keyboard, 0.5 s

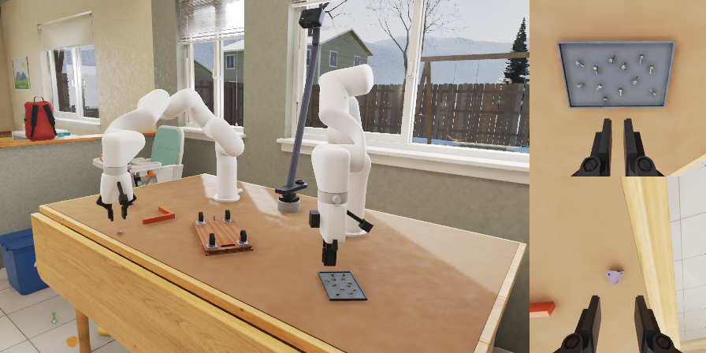R -517 420 1272, -5 100 8, -83 0 -56, 35. L 178 409 918, 0 100 0, 6 0 -100, 12. Camera 500, 0 21 98, 100 -2 0

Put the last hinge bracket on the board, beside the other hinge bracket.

R> f4 q36 j1
